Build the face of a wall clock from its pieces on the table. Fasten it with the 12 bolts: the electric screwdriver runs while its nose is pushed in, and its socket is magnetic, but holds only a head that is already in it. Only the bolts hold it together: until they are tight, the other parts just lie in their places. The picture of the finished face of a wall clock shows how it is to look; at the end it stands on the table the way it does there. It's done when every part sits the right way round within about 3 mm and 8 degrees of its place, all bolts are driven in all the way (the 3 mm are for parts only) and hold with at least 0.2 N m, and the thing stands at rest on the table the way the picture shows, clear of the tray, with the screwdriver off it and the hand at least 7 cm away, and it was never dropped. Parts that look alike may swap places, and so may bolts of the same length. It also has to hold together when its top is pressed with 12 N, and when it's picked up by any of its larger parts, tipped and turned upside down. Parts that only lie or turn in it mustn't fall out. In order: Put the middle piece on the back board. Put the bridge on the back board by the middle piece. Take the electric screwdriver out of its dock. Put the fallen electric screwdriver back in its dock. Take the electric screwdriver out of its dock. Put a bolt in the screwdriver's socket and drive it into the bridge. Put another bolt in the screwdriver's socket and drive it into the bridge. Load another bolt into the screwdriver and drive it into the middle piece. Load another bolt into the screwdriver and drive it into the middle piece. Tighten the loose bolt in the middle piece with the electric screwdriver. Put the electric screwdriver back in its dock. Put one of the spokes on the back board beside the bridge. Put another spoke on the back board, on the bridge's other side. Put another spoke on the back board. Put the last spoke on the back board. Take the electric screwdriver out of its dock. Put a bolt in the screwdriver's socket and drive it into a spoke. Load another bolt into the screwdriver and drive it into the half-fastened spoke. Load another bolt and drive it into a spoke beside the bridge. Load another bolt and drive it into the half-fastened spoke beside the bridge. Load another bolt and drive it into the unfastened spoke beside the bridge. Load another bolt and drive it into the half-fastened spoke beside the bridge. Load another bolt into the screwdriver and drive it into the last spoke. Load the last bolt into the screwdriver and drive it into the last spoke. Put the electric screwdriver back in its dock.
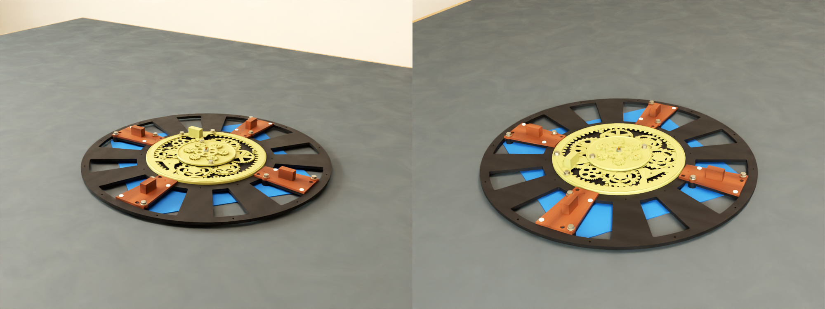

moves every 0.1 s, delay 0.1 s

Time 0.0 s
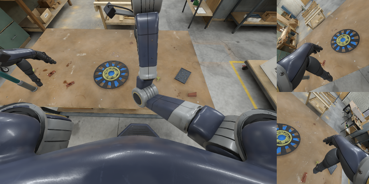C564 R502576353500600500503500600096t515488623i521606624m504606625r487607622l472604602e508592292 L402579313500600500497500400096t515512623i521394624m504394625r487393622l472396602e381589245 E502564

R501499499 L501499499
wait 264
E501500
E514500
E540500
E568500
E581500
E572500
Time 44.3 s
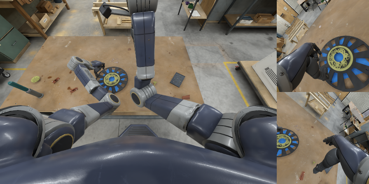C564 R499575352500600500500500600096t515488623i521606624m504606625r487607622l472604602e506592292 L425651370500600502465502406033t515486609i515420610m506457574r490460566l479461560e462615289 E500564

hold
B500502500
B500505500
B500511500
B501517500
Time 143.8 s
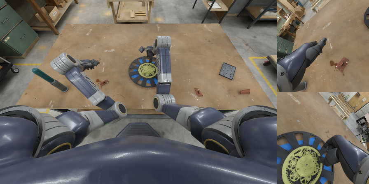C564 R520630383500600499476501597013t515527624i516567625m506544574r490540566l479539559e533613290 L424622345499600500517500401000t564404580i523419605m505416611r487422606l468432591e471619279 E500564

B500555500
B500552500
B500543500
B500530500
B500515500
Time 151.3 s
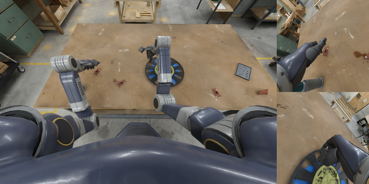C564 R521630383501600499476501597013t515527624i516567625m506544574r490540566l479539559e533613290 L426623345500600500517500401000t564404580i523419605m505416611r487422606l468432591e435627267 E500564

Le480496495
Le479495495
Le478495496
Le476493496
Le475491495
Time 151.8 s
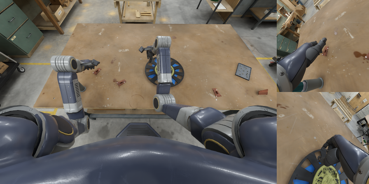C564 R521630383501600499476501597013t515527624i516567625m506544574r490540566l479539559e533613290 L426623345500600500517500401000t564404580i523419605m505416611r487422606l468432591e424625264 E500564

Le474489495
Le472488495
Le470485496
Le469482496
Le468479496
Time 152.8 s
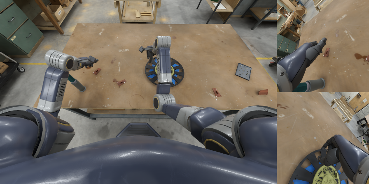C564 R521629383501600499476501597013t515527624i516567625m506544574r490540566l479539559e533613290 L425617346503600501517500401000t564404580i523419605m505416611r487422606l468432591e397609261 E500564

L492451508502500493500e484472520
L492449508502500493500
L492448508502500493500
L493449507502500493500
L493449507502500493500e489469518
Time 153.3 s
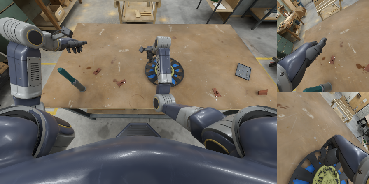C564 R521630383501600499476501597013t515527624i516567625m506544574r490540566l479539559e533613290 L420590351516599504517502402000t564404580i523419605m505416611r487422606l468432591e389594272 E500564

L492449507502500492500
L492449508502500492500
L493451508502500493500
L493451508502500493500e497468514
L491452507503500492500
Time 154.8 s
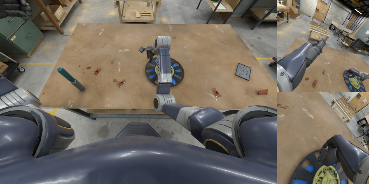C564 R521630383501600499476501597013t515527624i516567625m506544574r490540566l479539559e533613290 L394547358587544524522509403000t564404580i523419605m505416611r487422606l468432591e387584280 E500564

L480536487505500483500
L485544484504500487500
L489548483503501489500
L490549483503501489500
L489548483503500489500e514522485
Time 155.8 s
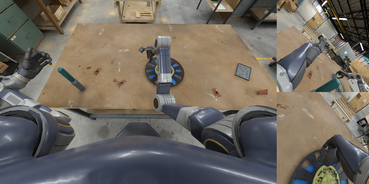C564 R521630383501600499476501597013t515527624i516567625m506544574r490540566l479539559e533613290 L381593341596495526527510404000t564404580i523419605m505416611r487422606l468432591e404613266 E500564

L511511484
L508506490
L504502495
hold
hold
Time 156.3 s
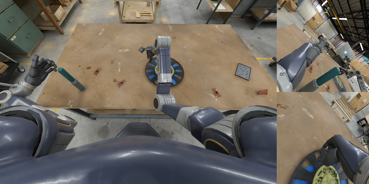C564 R521630383501600499476501597013t515527624i516567625m506544574r490540566l479539559e533613290 L384598335596495526527510404000t564404580i523419605m505416611r487422606l468432591e410618262 E500564

hold
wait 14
L505499500
L510499500
L520499501
L529498502
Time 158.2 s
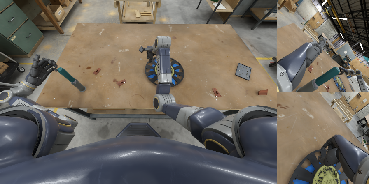C564 R521630383501600499476501597013t515527624i516567625m506544574r490540566l479539559e533613290 L386598336596496526526510404000t564404580i523419605m505416611r487422606l468432591e411619262 E500564

L534498503
L536498503
L536499502501501499500
L535499499
L528499494
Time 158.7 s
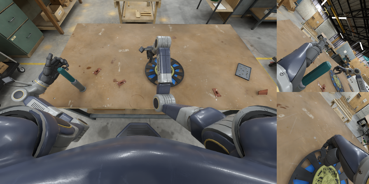C564 R521630383501600499476501597013t515527624i516567625m506544574r490540566l479539559e533613290 L404598337597495526526510404000t564404580i523419605m505416611r487422606l468432591e424625259 E500564

L519500488
L513501487
L510501488
L507500490
L505500493
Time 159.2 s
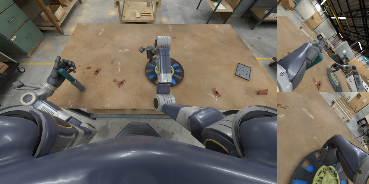C564 R521630383501600499476501597013t515527624i516567625m506544574r490540566l479539559e533613290 L414598333596495526526510404000t564404580i523419605m505416611r487422606l468432591e433629254 E500564

L504500496
hold
hold
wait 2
Lt500501501i500505499m500501500
Lt498507508i500520494m500512496r500507498l501501500
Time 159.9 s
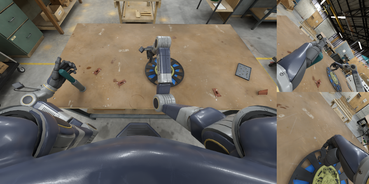C564 R521630383501600499476501597013t515527624i516567625m506544574r490540566l479539559e533613290 L415598331597495525525510404000t564404579i523420605m505416611r487422606l468432591e434629254 E500564

Lt490518517i499534476m500534480r501523491l502511497
Lt478525519i498530466m500539465r503537473l506526483
Lt475522513i498516470m500527462r503530459l508528473
Lt482510505i499505483m500510475l508517470
Lt488507504i500503483m501503482r501504482l505506478
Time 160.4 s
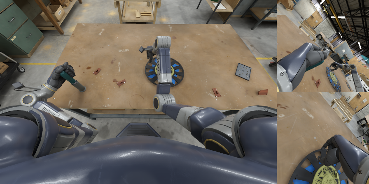C564 R521630383501600499476501597013t515527624i516567625m506544574r490540566l479539559e533613290 L415598331597494524525510404000t547432600i521457581m505458580r489460578l474459573e434629254 E500564

Lt484501502i500501483m501501483r501502483l503502480
Lt484499501i500500482m501500483r501501483l503501480
Lt483497500i501500481m501499482r501500482l503500480
Lt479496501i501499481m502499482r501499481l503499481
L492506497t475491501i501499481m502499482r501499482l503499481
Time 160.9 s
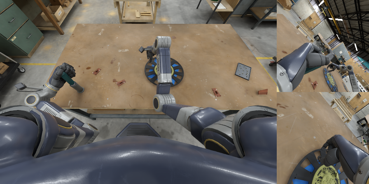C564 R520630383500600499476501597013t515527624i516567625m506544574r490540566l479539559e532613290 L416596331597489523525513404000t560446598i520457575m505459573r489461571l475461564e434629253 E500564

Lt474485500i501500483r501499484l503500484
Lt484481494i501502492m501504493r501502491l503501492
Lt487480493i500506493m501507495r502504492
Lt487478492i500507494m501508496r502505492l504503495
Lt487476491i500508494m501508497r502506492l504504495
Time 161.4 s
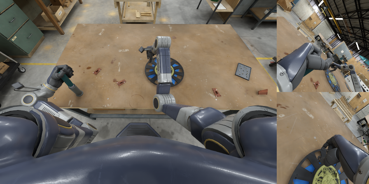C564 R520630384500600499476501597013t515527624i516567625m506544574r490540566l479539559e532613291 L415596331597493524525514404000t550453603i521450560m505452559r489456557l476458550e433629254 E500564

Lt486474490i500508495m501509498r502506493
Lt486472490i500509495m501510499r502507493l505504498
Li500510496m501511500l505505497
Li500511496r503508494l505505499
Lt485471490i500512497m501512501r503508494l505506498
Lt484472491i500513497m501512502r503509494l505506499
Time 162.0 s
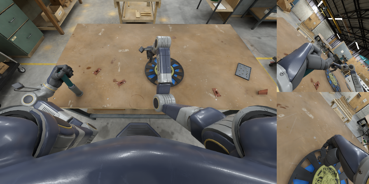C564 R520630384500600499476501597013t515527624i516567625m506544574r490540566l479539559e532613291 L415596331597494524525515404000t552453604i521450560m505453559r489457557l476459550e433629254 E500564

Li500514498m501513502r503509494
Lt483471491m501514503r503510494l506506500
Li500515498m501514504r503510494l506506500
Li500515498m501514504r503510494l506506501
Li500516498m501515504r503510494l507505501
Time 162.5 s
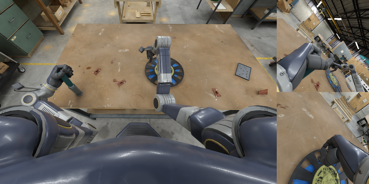C564 R520630383501600499476501597013t515527624i516567625m506544574r490540566l479539559e532613290 L415596331597494524525517405000t553456607i521451562m505454561r489458559l476461552e433629254 E500564

Lr503510493l507504501
Lt482469489r504510493l507504501
Rt500499500i500502500 Li501515497r504510492l507503501
Rt500492502i499510502 Lt481468489i500515496l507503501
Rt500478502i499524502 Ll506503501
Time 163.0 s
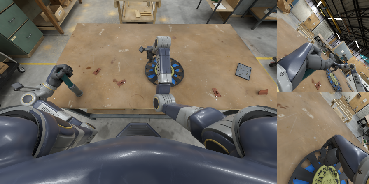C564 R520630383501600499476501597013t515527624i516567625m506544574r490540566l479539559e533613290 L415596331597495524524517404000t554458607i521453563m505456563r489460561l478462554e433629254 E500564

Rt500468500i500532499 Lt481468488m501513501r504510491
Rt500470497i501526496 Lt481467488i500515495l505503501
Ll504503501
Lr505511491
Lt481468489l504503502
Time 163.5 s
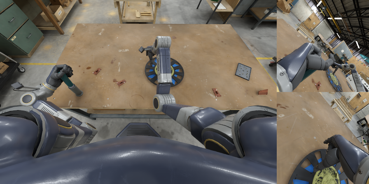C564 R520630383501600499476501597067t515490624i515602625m506544574r490540566l479539559e533613290 L415596331597496524524517404000t553458607i521454563m505456563r489460561l479462555e433629254 E500564

Li500515494r505511490l503503502
Lm501513500
Li500515494
Rt500508501i499496500
R504499498500501500500t500516501i499488500 L501507498t481468489l502503502
R509499496500502500500t500515499 L501505498
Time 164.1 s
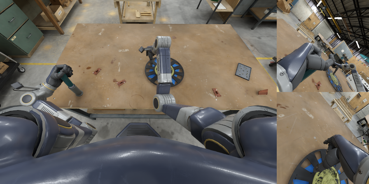C564 R521630383501600499476501597063t515493624i515598626m506544574r490540566l479539559e533613290 L415596331597496524524517404000t552458607i521454563m505456563r489461561l479462555e432629254 E500564

R516499494500504500500t500511493i500494497 L502500499i499515494r506511490
R523499492500506500500t500510487i500492487 L503493501l502502502
R529498491501508500500t500509493i500492495 L504478500m501513499e495499499
R533498489500508500500t500510500i501490497m500500498r500500498l500501499 L504463499m502512498
R534499488500508500500t501516496i503484493m500500497r500500497l500500497 L503456498t482466489l500500501
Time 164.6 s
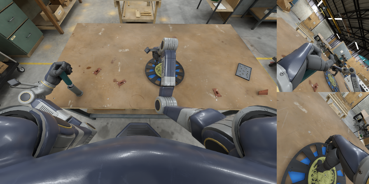C564 R532629380501600500487500599034t515513614i515582618m506544574r490540566l479539559e536616287 L416590332597493523524515404000t551461608i521456564m504459565r491462560l480464556e433628254 E500564

R533500489500508500500t501515494i502483491m500500497r500500497l501500497 L502456499l499499499
R533499489500508500500t501511494m500500497r500500497l501500497 L499456499l499498498
R534499489500509500500t502513490i503489489m500500497r500500497l501501498 L497459502494497501500i501512494l499498498
R536499488500510500500t502515489i503485489m500500497r500500497l500500498 L491473516494493501500m503511497r503508492
R539500488500510500500t502514491i502489493m500500497r500500497l500500498 L485489532496489501500t495488495i500502502m502501497r499500499
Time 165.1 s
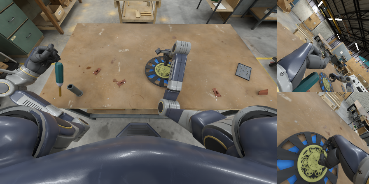C564 R550629374500600500503500600000t517536605i519558604m506544569r490540561l480540555e540619285 L415568335596494526526513404000t537437603i520466560m506468563r494471553l479463554e423625260 E500564

R540500488500510500500t502507497i501495500m500500497l500500498 L483498542498489500500t498498499i500495503m499492501r497495504
R540500488500510500500t501505499m500500497r500501498l500501498 L482501544499489500500t498500500i501494503m499491502r497494505
R537499488500509500500t499492504i498507505m500498505r500500507l500500507 L483502541499489500500m499494502e491493511
R531499489500508500500m500499508r500500508l500499507 L484502536499489500500
R522499492500506500500 L488501526500492500500i500499501r499499501
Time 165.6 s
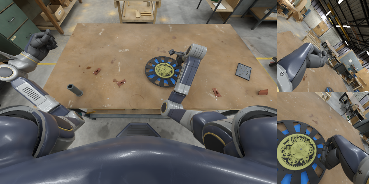C564 R571629368500600500521500598000t518538604i519557606m507542569r490540562l479539557e544620283 L406568357590495544544510411000t535435602i521459562m506460564r491465557l479462554e417621267 E500564

R514500495500504500500m500500502 L493500517500495500500i500499501r499498501
R507500498m500501501 L497500508
hold
L501500499500499500500r500499501
hold
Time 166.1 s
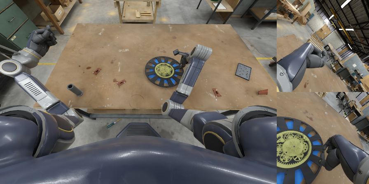C564 R576629367500600500526500597003t517534606i518561608m507543574r490540566l479539559e546621283 L403568364587495549549510414000t535435602i521458563m506460564r490463558l478462554e415619270 E500564

hold
B500497500
L500499499 B500491500
B500484500
B500476500
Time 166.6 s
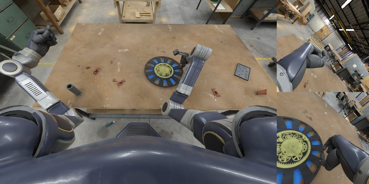C564 R577629367500600500526500597003t517534606i518561608m507543574r490540566l479539559e546621283 L403568364587494550550510414000t535435602i521458563m506460564r490462559l478462554e416619269 E500564

L504498499 B500469500
B500462500
B501456500
B501450500
B500446500
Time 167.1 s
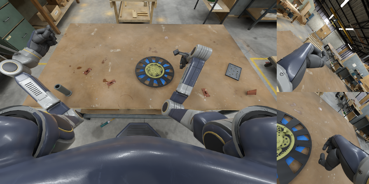C564 R577629367500600500526500597003t517534606i518561608m507543574r490540566l479539559e546621283 L403568364587495550550510414000t535435602i521458563m506460564r490462559l478462554e416619270 E500564

B500441500
B501437500
B501434500
B501432500
B501430500
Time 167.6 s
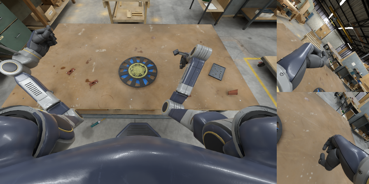C564 R576629367500600500526500597003t517534606i518561608m507543574r490540566l479539559e542621283 L403568364587495550550510414000t535435602i521458563m506460564r490462559l478462554e412619269 E500564

B501429500
B500429499
B500429499
B501431500
B501434500
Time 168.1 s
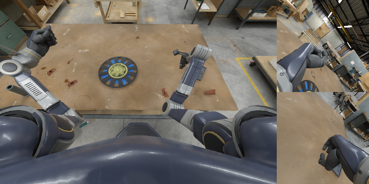C564 R576629367500600500526500597003t517534606i518561608m507543574r490540566l479539559e545621283 L402568364587495550550510414000t535435602i521458563m506460564r490462559l478462554e415619270 E500564

B500437500
B500440500
B501445500
B501450500
B500456500
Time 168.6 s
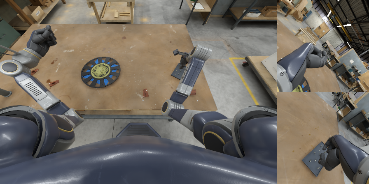C564 R576629367500600500526500597003t517534606i518561608m507543574r490540566l479539559e542621283 L402568364587495550550510414000t535435602i521458563m506460564r490462559l478462554e412619270 E500564

B500462500
B500469500
B500476500
B500483500
B501490500
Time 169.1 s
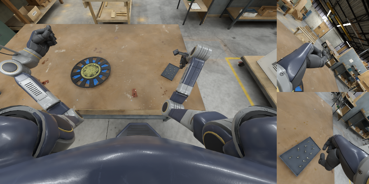C564 R576629367500600500526500597003t517534606i518561608m507543574r490540566l479539559e544621283 L402568364587495550550510414000t535435602i521458563m506460564r490462559l478462554e414619269 E500564

hold
hold
hold
hold
hold
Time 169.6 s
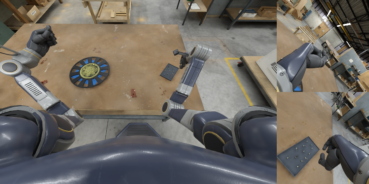C564 R576629367500600500526500597003t517534606i518561608m507543574r490540566l479539559e546621283 L403568364587495550550510414000t535435602i521458563m506460564r490462559l478462554e416619269 E500564

hold
hold
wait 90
E505500
E526500
E558500
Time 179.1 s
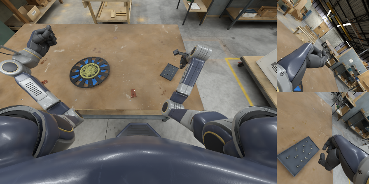C564 R577629366500600500526500596003t517534606i518561608m507543574r490540566l479539559e546621283 L403568364587495549550510414000t535435602i521458563m506460564r490462559l478462554e416619270 E500564

E588500
E606500
E604500
E583500
hold
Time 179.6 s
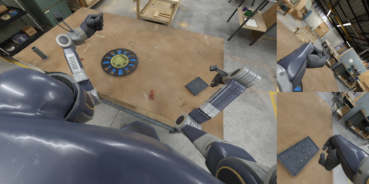C564 R625629322500600500564500576003t517534606i518561608m507543574r490540566l479539559e562621259 L466568393600495508509510401000t535435602i521458563m506460564r490462559l478462554e438619302 E525564

hold
hold
hold
hold
hold
hold
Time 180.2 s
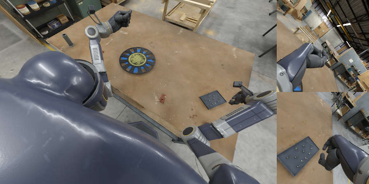C564 R638629300500600500577500564003t517534606i518561608m507543574r490540566l479539559e565621248 L494568397599495491492510401000t535435602i521458563m506460564r490462559l478462554e450619312 E535564

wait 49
Lt499502503i500503506m500500501
Lt499515513i499506527m500503512r500502505l500501501
Lt494538523i501486553m499487543r499500532l502505514
Lt486561519i503447556m499453557r496470559l499492543
Lt483556508i503436533m499441543r497438553l495456551
Lt488536498i499459506m499449516r498440527l492434531
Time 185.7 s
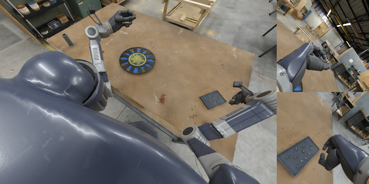C564 R638629300500600500577500564003t517534606i518561608m507543574r490540566l479539559e565621248 L494568397599495491492510401040t525485628i523427627m504433620r489449610l478463588e450619312 E535564

Lt493518496i498483497l495445503
Li499491497m500488499r501485498l498473493
Lr500490498
Lt499497501i500502500m500502500r500500499l500504502
L503502495501501503500t499488501i500513501m500512500r500511500
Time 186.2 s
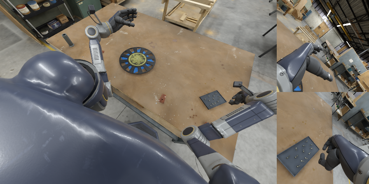C564 R638629300500600500577500564003t517534606i518561608m507543574r490540566l479539559e565621248 L494568397599495491492510401096t516512623i521396624m504394625r488395622l472398603e450619312 E535564

L507505490502501507500t500485501i500515501l500507503
L512510481504502513500t500488500i500511500m500511500r500511500
L517515474506504519500t500497500i500504500m500504500r500504500l500502501
L521518469507505522500t500497500i500502500m500505500r500504500l500504502
L523519467507505524500m500500499
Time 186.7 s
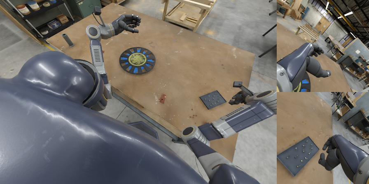C564 R638629300500600500577500564003t517534606i518561608m507543574r490540566l479539559e565621248 L500575388598518487485514402071t515497625i521412626m504408626r488410622l472406607e450620310 E535564

L525519467508505524500t500488500i500505500m500502500
L526519467508506524500t501479499i500510500m500504500
L525519466507506525500t501477497i500511499m500507499
L524519465507505525500t499509500i500495500m500501500
L525520465508505524500t499518501e500499502
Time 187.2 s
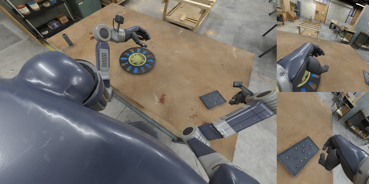C564 R638629300500600500577500564003t517534606i518561608m507543574r490540566l479539559e565621249 L513588370577562485468516407040t516474623i521423625m504415625r488412622l472410609e450622307 E535564

L526520465508506524500
L525520465507506524500
L525521466507505524500
L526521466508505525500
L527522466507505525500
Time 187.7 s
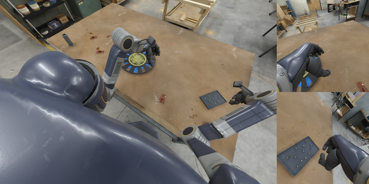C564 R638629300500600500577500564003t517534606i518561608m507543574r490540566l479539559e565621249 L525600351540591490453511413066t515494625i521413626m504413625r488412622l472410609e452621310 E535564

L526522467507505523500
L523521469507505521500
L516515476505504516500e519488518
L510509485503502510500
L504504493502501505500
